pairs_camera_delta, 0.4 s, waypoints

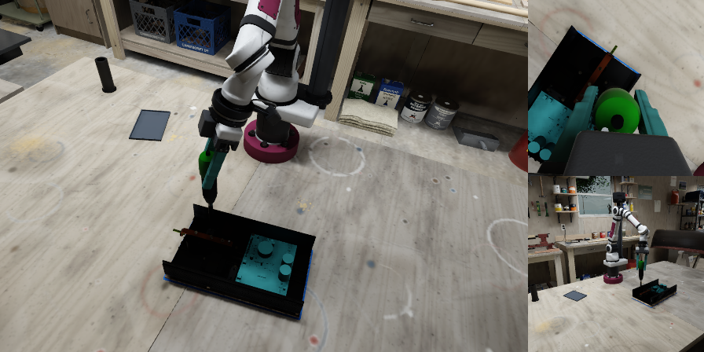R -112 -4 636, -37 70 61, -25 -71 66, 37. Camera 1432, 8 -69 -72

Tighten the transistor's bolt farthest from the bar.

position x=+0 y=+3 z=+4 rotation rx=+0.1 ry=+0.1 rz=+0.0 grip=-17
